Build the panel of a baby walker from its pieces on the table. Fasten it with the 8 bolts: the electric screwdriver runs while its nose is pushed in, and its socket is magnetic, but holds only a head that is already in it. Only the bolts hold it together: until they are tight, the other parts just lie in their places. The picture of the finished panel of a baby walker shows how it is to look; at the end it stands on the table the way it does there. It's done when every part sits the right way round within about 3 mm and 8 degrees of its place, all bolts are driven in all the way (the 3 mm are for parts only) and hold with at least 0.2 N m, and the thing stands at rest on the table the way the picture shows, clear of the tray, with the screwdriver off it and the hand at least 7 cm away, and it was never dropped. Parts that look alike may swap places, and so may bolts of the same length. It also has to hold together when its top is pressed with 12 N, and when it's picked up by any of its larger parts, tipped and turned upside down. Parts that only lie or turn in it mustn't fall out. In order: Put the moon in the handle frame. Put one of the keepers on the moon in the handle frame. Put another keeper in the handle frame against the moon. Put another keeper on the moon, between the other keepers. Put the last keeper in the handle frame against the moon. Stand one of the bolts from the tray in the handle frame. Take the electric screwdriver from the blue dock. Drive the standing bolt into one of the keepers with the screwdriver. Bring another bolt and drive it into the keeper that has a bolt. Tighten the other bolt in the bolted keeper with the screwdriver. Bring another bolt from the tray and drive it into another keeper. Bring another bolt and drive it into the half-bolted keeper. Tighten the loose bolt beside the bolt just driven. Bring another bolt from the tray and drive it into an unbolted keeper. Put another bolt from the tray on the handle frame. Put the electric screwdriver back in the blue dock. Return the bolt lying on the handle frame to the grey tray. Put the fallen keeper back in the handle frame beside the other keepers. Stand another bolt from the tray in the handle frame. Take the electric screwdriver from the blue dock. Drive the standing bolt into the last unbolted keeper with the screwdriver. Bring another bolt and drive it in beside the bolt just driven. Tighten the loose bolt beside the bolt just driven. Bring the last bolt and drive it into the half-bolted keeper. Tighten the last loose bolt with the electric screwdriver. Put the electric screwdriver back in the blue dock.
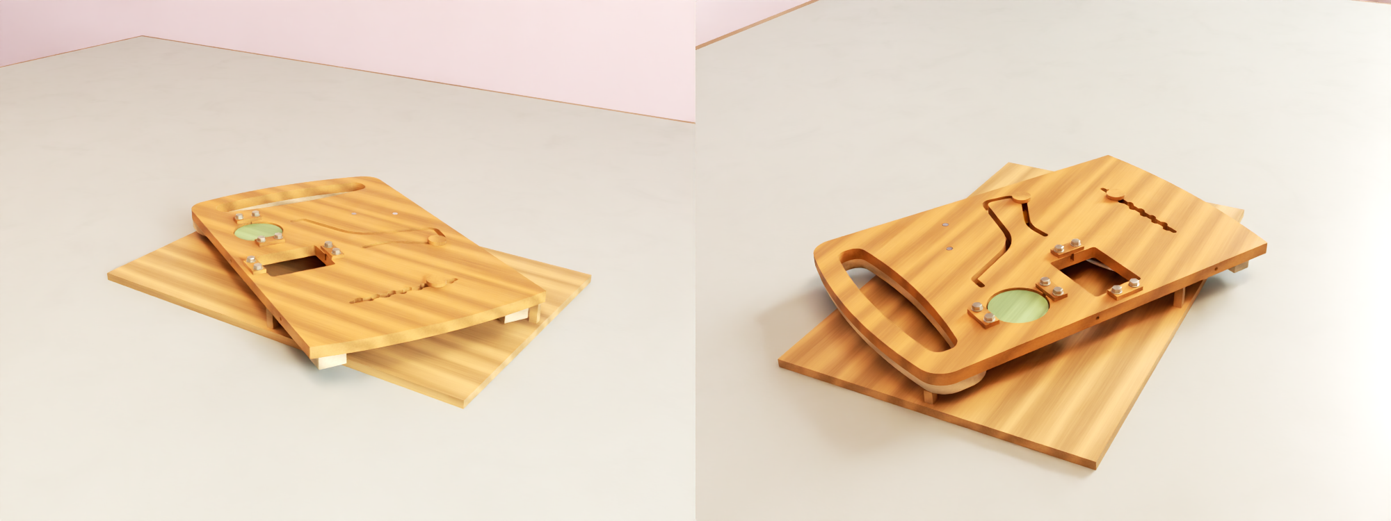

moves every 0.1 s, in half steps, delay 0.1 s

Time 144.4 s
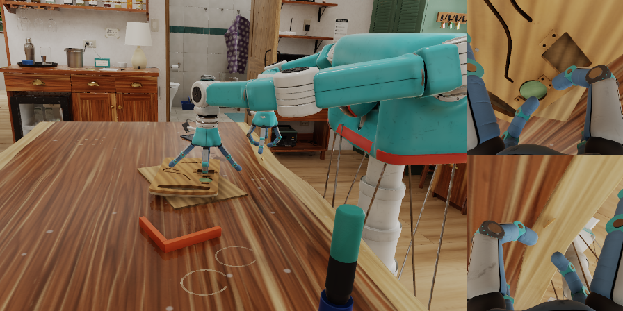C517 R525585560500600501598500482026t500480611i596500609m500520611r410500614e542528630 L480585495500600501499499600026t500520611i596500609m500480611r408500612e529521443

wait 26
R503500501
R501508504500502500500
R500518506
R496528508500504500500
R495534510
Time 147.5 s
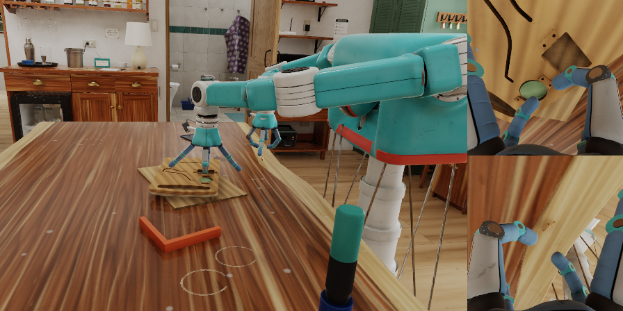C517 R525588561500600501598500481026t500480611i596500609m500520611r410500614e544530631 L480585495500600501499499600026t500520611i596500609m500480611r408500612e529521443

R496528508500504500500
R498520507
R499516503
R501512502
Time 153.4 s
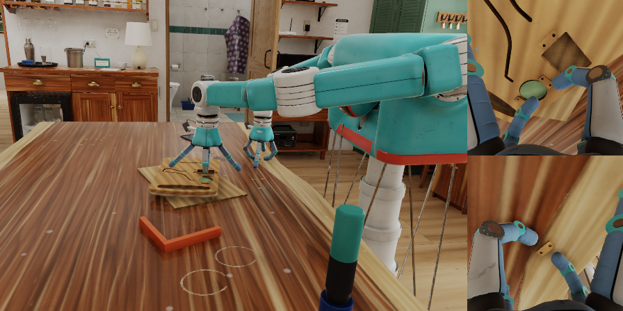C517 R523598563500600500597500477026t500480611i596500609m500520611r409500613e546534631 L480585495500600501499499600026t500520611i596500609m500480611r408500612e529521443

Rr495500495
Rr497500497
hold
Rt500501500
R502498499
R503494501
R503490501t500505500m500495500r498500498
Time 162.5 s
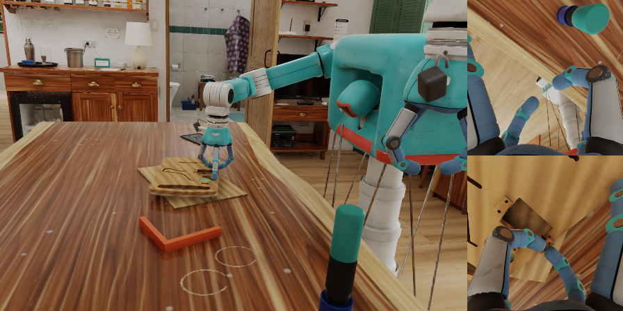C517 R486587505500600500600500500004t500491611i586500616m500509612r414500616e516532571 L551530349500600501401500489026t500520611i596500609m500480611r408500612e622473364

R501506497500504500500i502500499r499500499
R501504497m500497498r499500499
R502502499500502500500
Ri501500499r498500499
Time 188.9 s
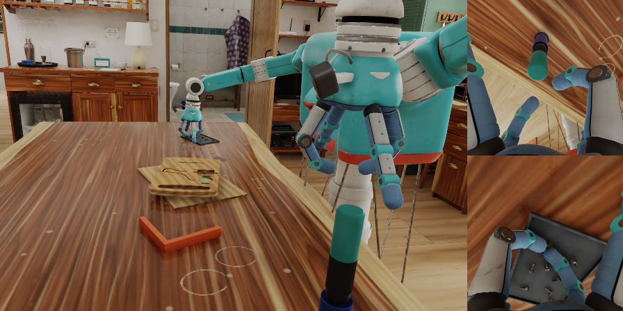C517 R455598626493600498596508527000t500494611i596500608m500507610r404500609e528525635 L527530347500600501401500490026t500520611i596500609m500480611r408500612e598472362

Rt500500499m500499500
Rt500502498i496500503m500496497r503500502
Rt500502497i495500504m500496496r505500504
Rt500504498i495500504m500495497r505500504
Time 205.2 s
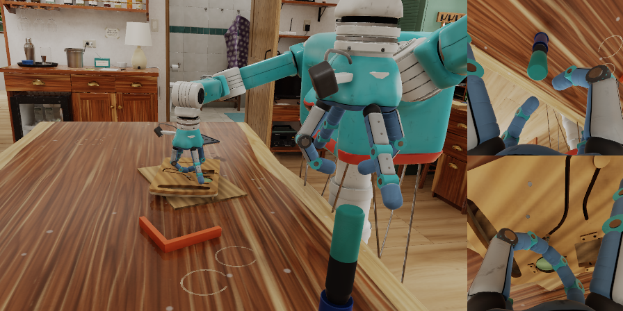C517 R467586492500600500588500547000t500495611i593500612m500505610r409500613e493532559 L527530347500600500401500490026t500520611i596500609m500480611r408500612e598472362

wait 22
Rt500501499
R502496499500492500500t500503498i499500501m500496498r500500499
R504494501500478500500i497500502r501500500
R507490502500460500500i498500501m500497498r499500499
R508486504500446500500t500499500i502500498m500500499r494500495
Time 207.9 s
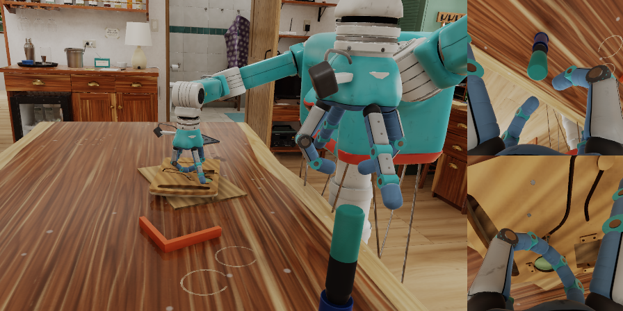C517 R468586492500600500584499554000t500496610i591500613m500504610r411500615e493532559 L527530347500600500401500490026t500520611i596500609m500480611r408500612e598472362

R509486503500438500500t500495501i506500495m500504501r494500495
R511488503500438500500t500497501i506500495m500503501r495500496e498496507
R509488503500442500500t500496500m500505501
R508488504500450500500t500497500
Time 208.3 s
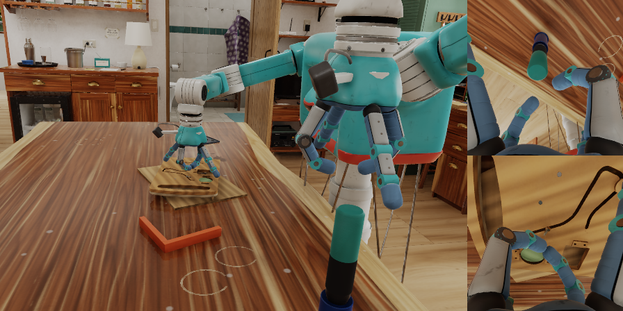C517 R470584492500600500552499585001t500492611i595500610m500507610r409500613e492530561 L527530347500600500401500490026t500520611i596500609m500480611r408500612e598472362

R507488502500462500500r497500497
R505492503500476500500r497500497
R504496501500488500500r497500497
Rr494500495
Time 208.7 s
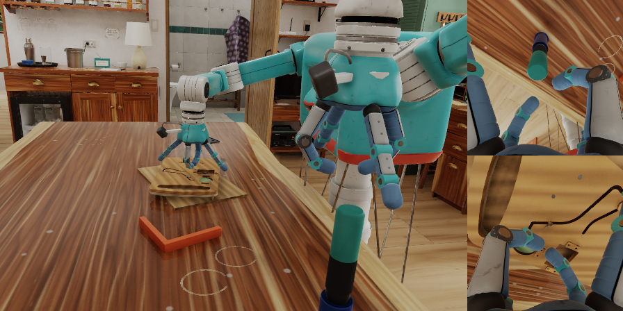C517 R471583493500600501526499597007t500490611i596500608m500510611r408500612e492528562 L527530347500600501401500490026t500520611i596500609m500480611r408500612e598472362

hold
Rr497500497
R501496502r498500498
hold
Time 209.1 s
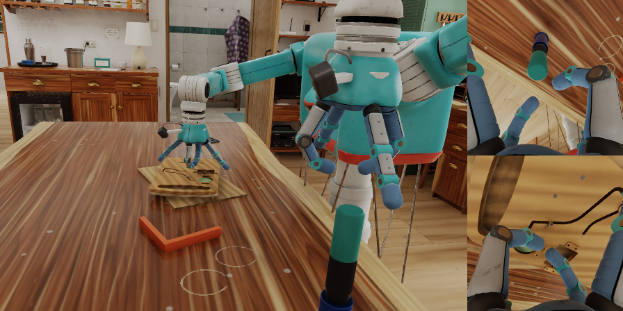C517 R471583493500600501524499597007t500490611i596500608m500510611r405500609e492528562 L527530347500600500401500490026t500520611i596500609m500480611r408500612e598472362

Rr498500498
Rr497500497
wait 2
Rr498500498
hold
R500498500
R496506499500498500500
R491514499500496500500
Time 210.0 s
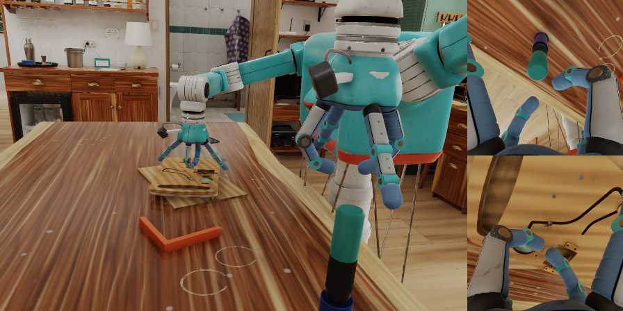C517 R471583493500600501524499597007t500490611i596500608m500510611r406500611e492528562 L527530347500600500401500490026t500520611i596500609m500480611r408500612e598472362

R489520497498496501500r498500498
R491524497498496501500
R493520498
R497514499r498500498
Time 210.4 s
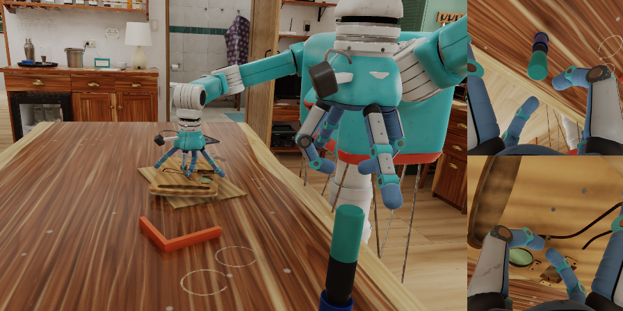C517 R468589492500600500521500598007t500490611i596500608m500510611r407500612e492530560 L527530347500600500401500490026t500520611i596500609m500480611r408500612e598472362

R500508500
R503506501
R503504501r498500498
R502502499r496500496
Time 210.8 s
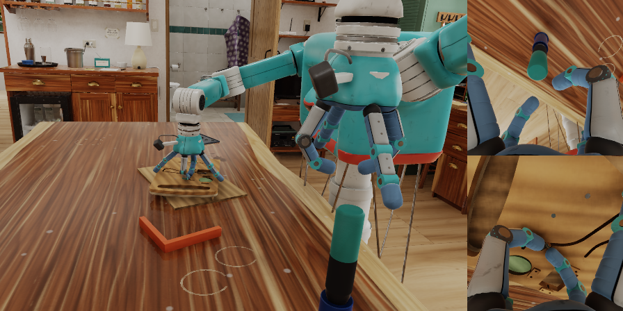C517 R468591492500600500521500598007t500490611i596500608m500510611r408500612e493531560 L527530347500600500401500490026t500520611i596500609m500480611r408500612e598472362

Rm500500501
hold
Rm500501501
Rt500499501
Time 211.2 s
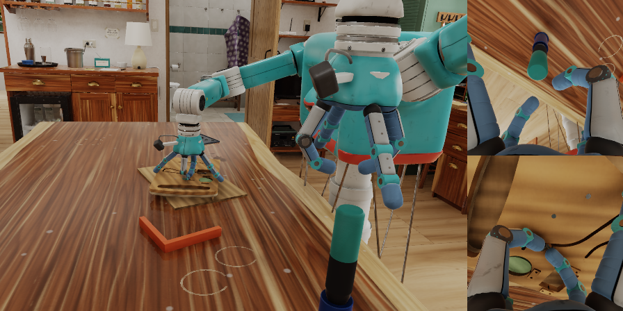C517 R468591492500600500521500598006t500490610i596500608m500510610r408500612e493531560 L527530347500600500401500490026t500520611i596500609m500480611r408500612e598472362

hold
Rt500501501m500499501
Rt500504501m500496501
hold
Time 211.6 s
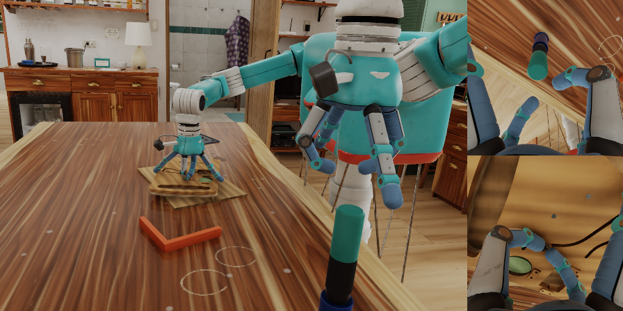C517 R468591492500600500521500598005t500491611i596500608m500510611r408500612e493531560 L527530347500600500401500490026t500520611i596500609m500480611r408500612e598472362

Rt500504501m500496501
Rt500501500m500499500
Rt500501499i499500501m500497498r497500497
Rt500502497i495500504m500495496r499500500
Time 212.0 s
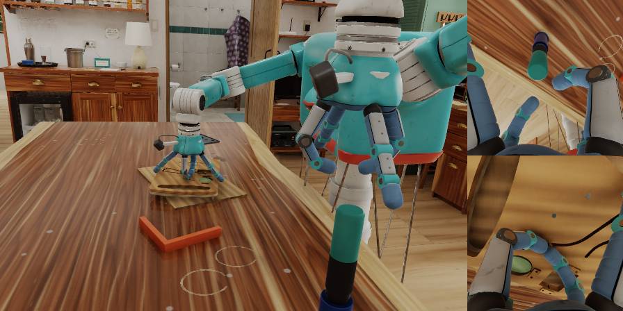C517 R468591492500600500521500598000t500494611i596500608m500506611r408500612e493531560 L527530347500600500401500490026t500520611i596500609m500480611r408500612e598472362

Rt500502498r502500501
R500500500t500503499i495500504r503500502
Rt500502499i495500504m500496498r505500504
R500494500i495500504m500497499r506500504
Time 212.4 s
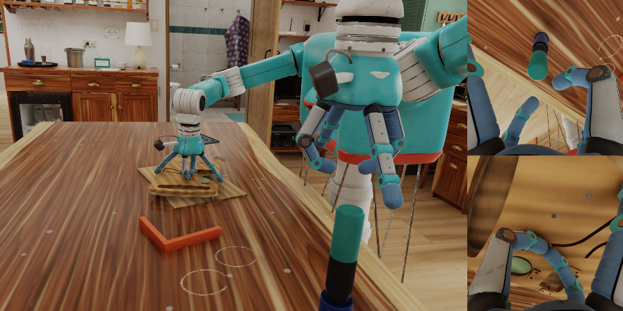C517 R468591492500600500521500598000t500495610i593500611m500506610r410500613e493531560 L527530347500600500401500490026t500520611i596500609m500480611r408500612e598472362

R503488501t500501500i495500504r504500503
R500480500i495500504m500498499r501500501
R500474500i495500503r501500501
R500472500i498500501r499500499
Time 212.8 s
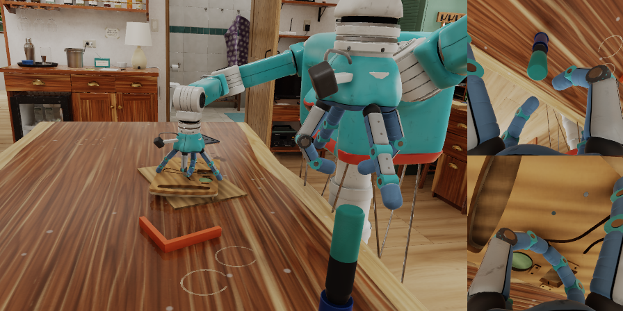C517 R468588492500600500521500598000t500495611i588500615m500506611r412500615e492530560 L527530347500600500401500490026t500520611i596500609m500480611r408500612e598472362

R500476500r497500498
R500482500i502500499
R503488501i502500499r495500496
R503492501
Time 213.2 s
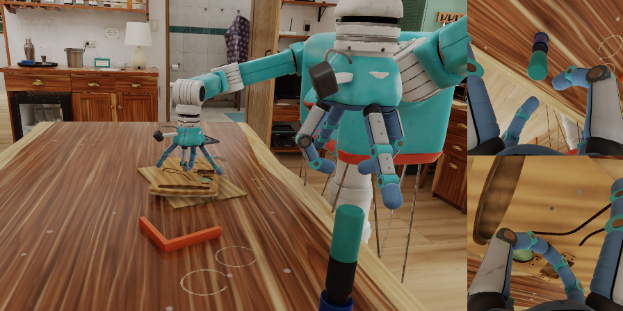C517 R468585492500600500521500598000t500495611i588500615m500506611r411500615e492528561 L527530347500600500401500490026t500520611i596500609m500480611r408500612e598472362

Ri501500499
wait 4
Ri501500500
hold
hold
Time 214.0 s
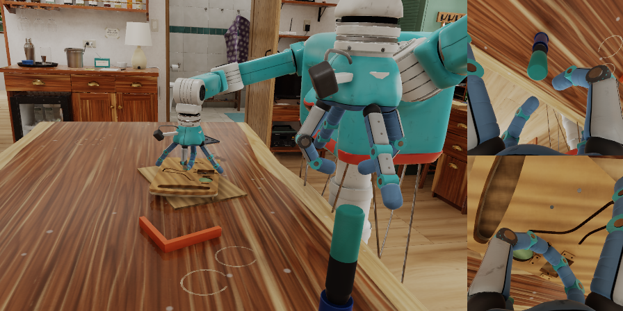C517 R468584492500600500521500598000t500495611i590500614m500506611r410500614e492528561 L527530347500600500401500490026t500520611i596500609m500480611r408500612e598472362

Ri502500499
Rt500500499
hold
hold
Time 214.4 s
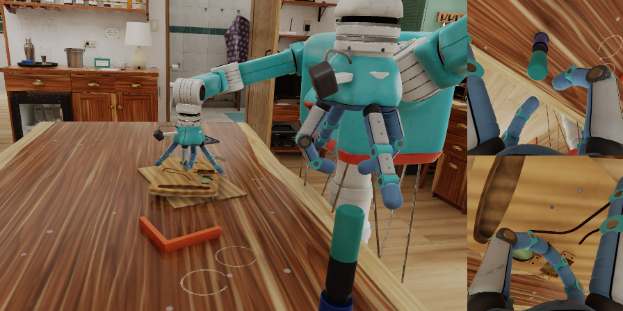C517 R468584492500600500521500598000t500494610i591500613m500506611r410500614e492528561 L527530347500600500401500490026t500520611i596500609m500480611r408500612e598472362

Rt500501500
hold
Ri502500498
hold
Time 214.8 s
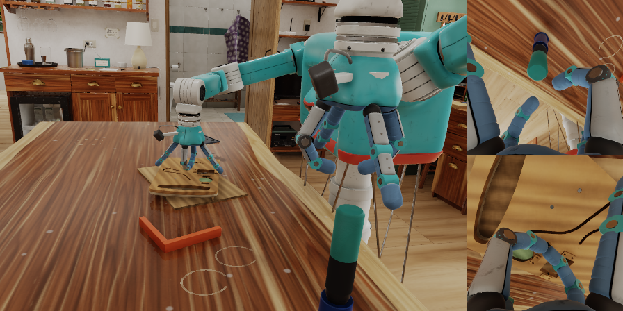C517 R468584492500600500521500598000t500494611i590500614m500506611r410500614e492528561 L527530347500600500401500490026t500520611i596500609m500480611r408500612e598472362

hold
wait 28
R500496500500512500500
R500498500500530500500
R499502498500550500500
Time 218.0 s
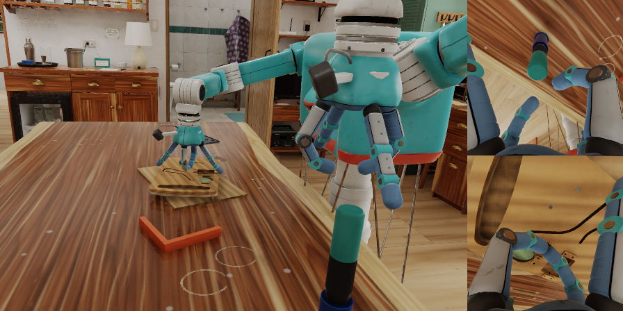C517 R468584492500600500528500596000t500494611i589500615m500506611r410500614e492528561 L527530347500600500401500490026t500520611i596500609m500480611r408500612e598472362

R499502498500566500500
R500502500500568500500
R500502500501566502500
R499500498500556500500
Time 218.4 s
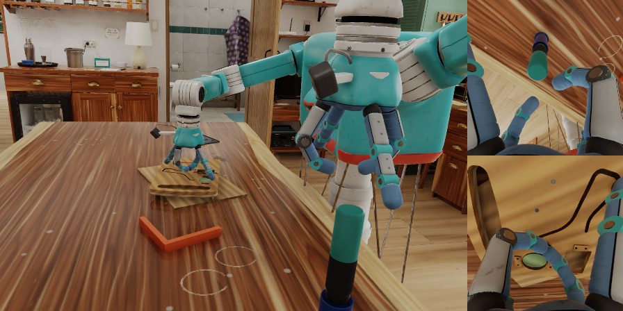C517 R468586492500600500569500573000t500494611i589500615m500506611r410500614e492530560 L527530347500600500401500490026t500520611i596500609m500480611r408500612e598472362

R499500498500542500500
R500500500500530500500
R502498499500518500500
R502496499500508500500
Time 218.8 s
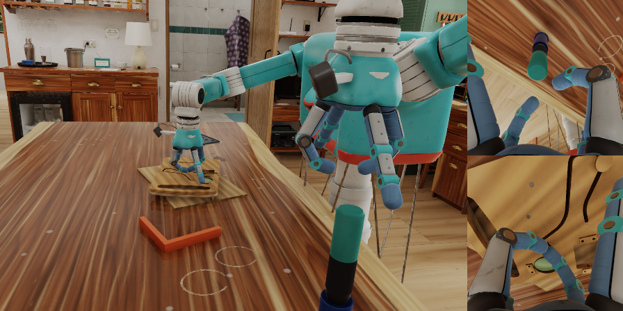C517 R467586492500600500587500549000t500494611i589500615m500506611r410500614e493531560 L527530347500600500401500490026t500520611i596500609m500480611r408500612e598472362

hold
hold
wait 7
R500498500
R500504500r497500497
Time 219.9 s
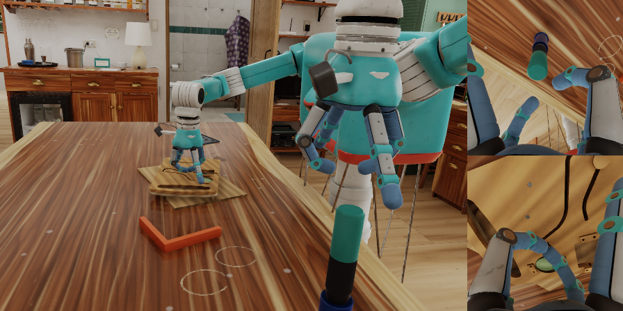C517 R467586492500600500588500548000t500494611i589500615m500506611r410500614e493532559 L527530347500600500401500490026t500520611i596500609m500480611r408500612e598472362

R501506497i504500496m500499499
R501506497
R502506499i505500496r496500497
R501504502t500500501
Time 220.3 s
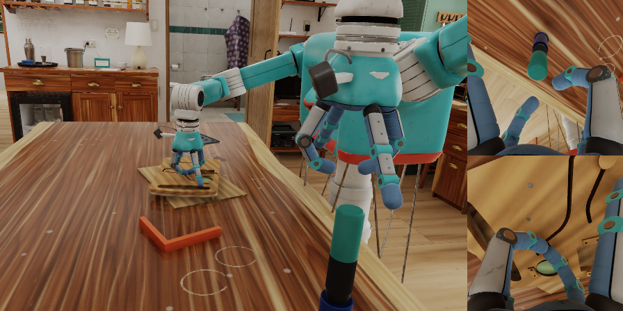C517 R467588491500600500588500548000t500494611i589500615m500506611r411500614e493532559 L527530347500600500401500490026t500520611i596500609m500480611r408500612e598472362

R501500502
hold
Rt500501499m500499500
Ri502500498r499500499
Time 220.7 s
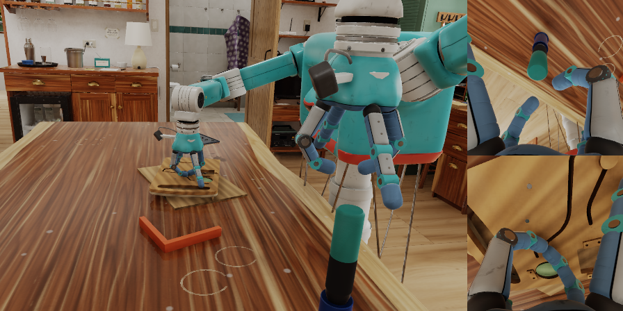C517 R467589492500600500588500548000t500494611i592500612m500505610r407500611e494533559 L527530347500600500401500490026t500520611i596500609m500480611r408500612e598472362

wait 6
Rr497500497
Rm500501500
Rt500498500i506500495m500502500
Rt500497500m500503500r495500495
Rm500503501r494500495
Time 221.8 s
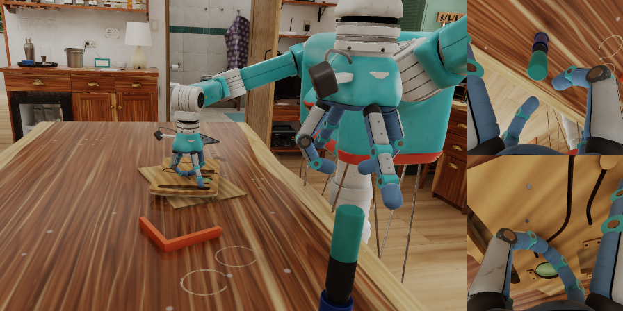C517 R467589492500600500588500548000t500493611i594500610m500507610r408500612e494533559 L527530347500600500401500490026t500520611i596500609m500480611r408500612e598472362

Rt500498500i502500498
Rr497500497
hold
Rr499500499
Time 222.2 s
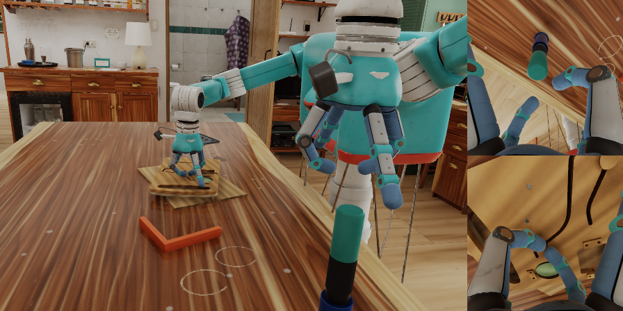C517 R467589492500600500588500548004t500491611i596500609m500509611r405500609e494533559 L527530347500600500401500490026t500520611i596500609m500480611r408500612e598472362

Rr498500498
Rr498500498
Rr497500497
hold
Rr498500498
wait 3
Rr498500498
hold
hold
Rr498500498
hold
Rr498500498
Rr498500498
Rr498500498
hold
Rr496500497
hold
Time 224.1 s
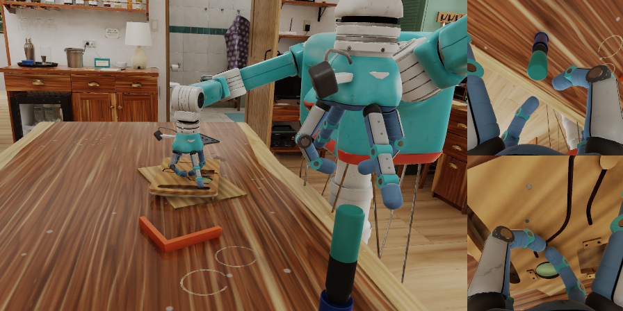C517 R467589492500600500588500548004t500491611i596500608m500509611r410500614e494533559 L527530347500600500401500490026t500520611i596500609m500480611r408500612e598472362

hold
Rr497500497
Rr497500497
Rr497500497
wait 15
Rt500498500m500502500 L502496499
R503484508500502500500 L506496494500496500500
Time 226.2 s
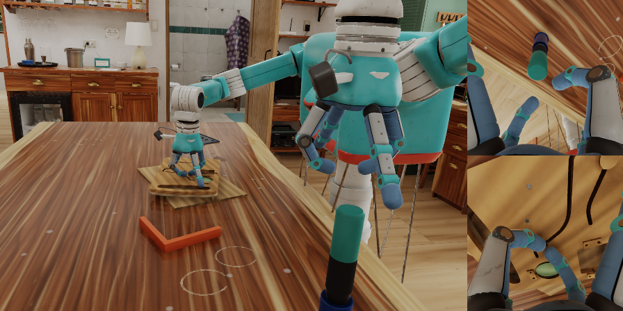C517 R467589492500600500588500548004t500491611i596500608m500509611r407500611e494533559 L527530347500600500401500490026t500520611i596500609m500480611r408500612e598472362

R502466518500504500500 L511494488500492500500
R500460546500508500500 L510494491
R499466580502514499500 L505496496
R498476597502518499500
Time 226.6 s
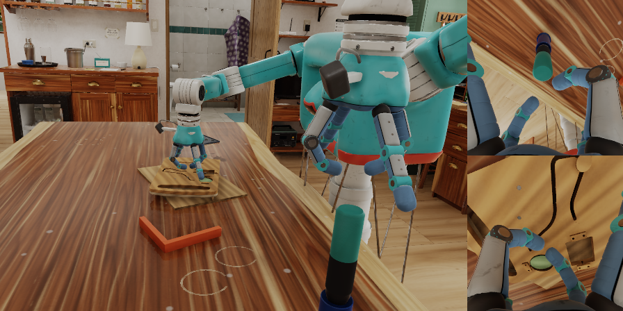C517 R467584497500600500589500545007t500489611i596500608m500510611r407500611e492531565 L528530345500600501401500486026t500520611i596500609m500480611r408500612e599472362

R500482603500520500500e510506596
R502486601500522500500
R500492603502524499500
R502496601502522499500
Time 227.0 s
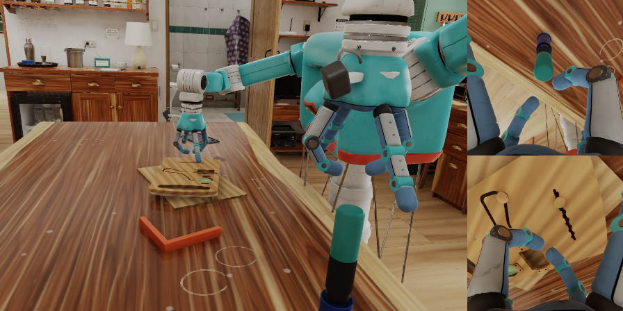C517 R467580519500600500595500531008t500489611i596500608m500510611r407500611e494531586 L528530345500600501401500486026t500520611i596500609m500480611r408500612e599472362

R504498602502522499500
R503498604502524499500
R501496605502524499500
R500496603502524499500
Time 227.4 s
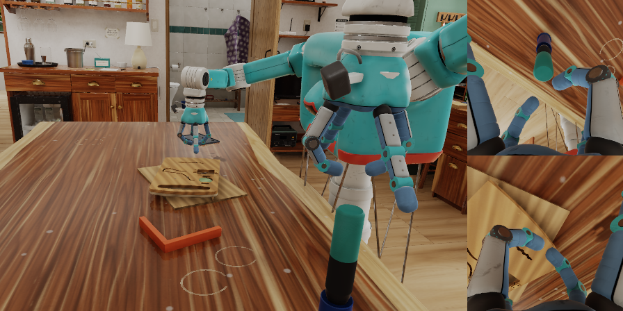C517 R467580542500600502599500513008t500489611i596500608m500510611r407500611e501530605 L528530345500600501401500486026t500520611i596500609m500480611r408500612e599472362

R499496606500524500500
R501496605500524500500
R501498605502524499500
R499498606502524499500
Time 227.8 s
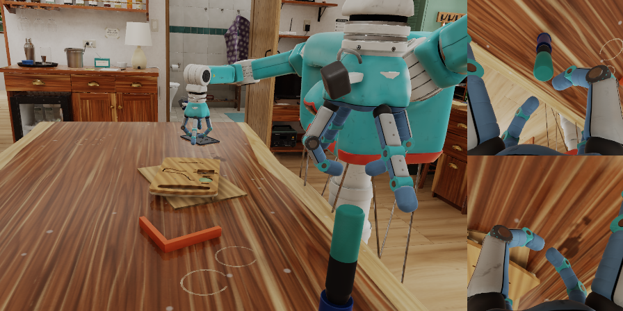C517 R467580567500600502600500492008t500489611i596500608m500510611r407500611e514525624 L528530345500600501401500486026t500520611i596500609m500480611r408500612e599472362

R498500604502524499500
R501510599500520500500
R502522594500516500500
R502528588503514501500
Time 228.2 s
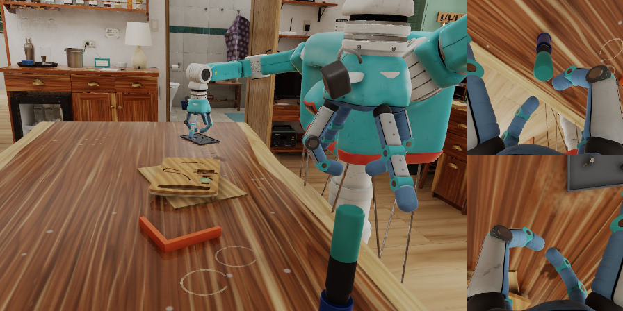C517 R467582590501600502597499476008t500489611i596500608m500510611r407500611e524521634 L528530345500600501401500486026t500520611i596500609m500480611r408500612e599472362

R502530575503510501500
R502524556500506500500
R501514535500504500500
R501506516
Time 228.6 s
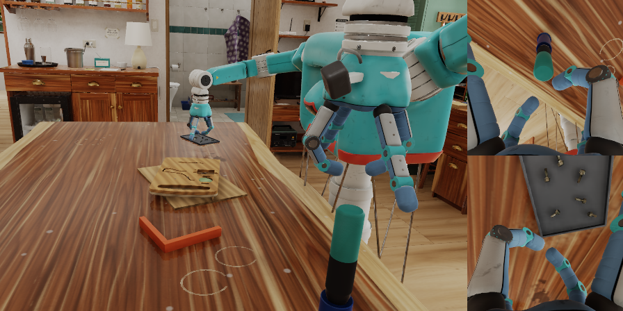C517 R467588604501600503595500470008t500489611i596500608m500510611r407500611e529521637 L528530345500600501401500486026t500520611i596500609m500480611r408500612e599472362

R502500506
hold
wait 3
Lt500501501m500499500r497500497
Lt500510508i495500504m500490507r502500501
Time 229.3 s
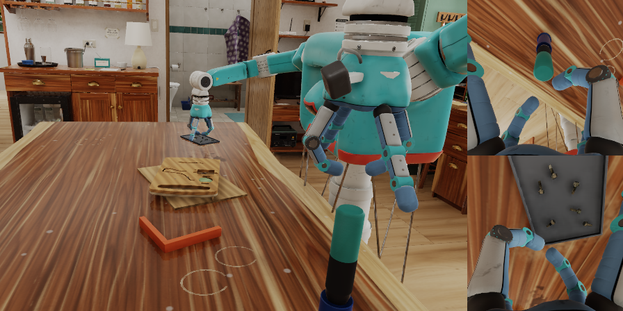C517 R467589606501600503595500469008t500489611i596500608m500510611r407500611e530521637 L528530345500600500401500486026t500520611i596500609m500480611r408500612e599472362

Lt500525514i487500510m500472514r509500507
Lt500541512i481500512m500456512r515500509
Lt500538504i481500510m500458504r515500507
Lt500528498i487500506m500472498r511500505
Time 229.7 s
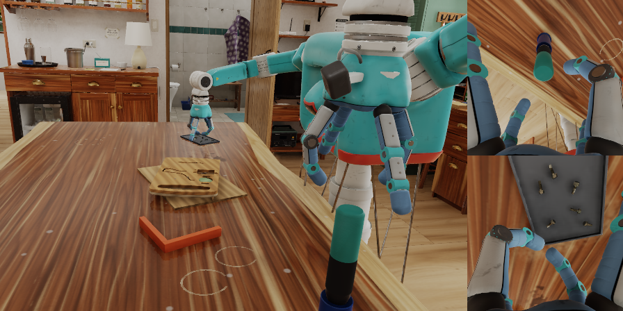C517 R467589606501600503595500469008t500489611i596500608m500510611r407500611e530521637 L528530345500600500401500486092t500552626i582500619m500447626r419500620e599472362

hold
hold
hold
hold
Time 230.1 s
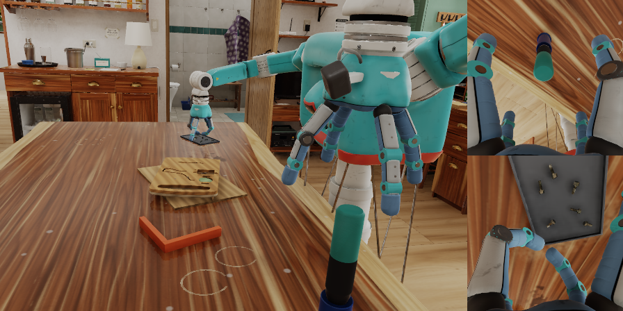C517 R467589606501600503595500469008t500489611i596500608m500510611r407500611e530521637 L528530345500600500401500486126t500572623i573500623m500428623r427500623e599472362

hold
hold
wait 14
Lt500495500i495500500m500504500r504500500
L502500499t500496501i494500502m500505501r505500501
